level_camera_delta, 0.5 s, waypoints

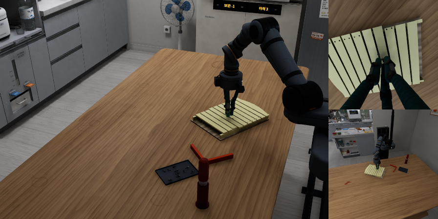R 279 885 1530, 1 100 -1, -44 -1 -90, 10. Base. Camera 945, -1 49 87, 100 2 0

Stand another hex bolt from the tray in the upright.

R504504504500500500499 B500500500
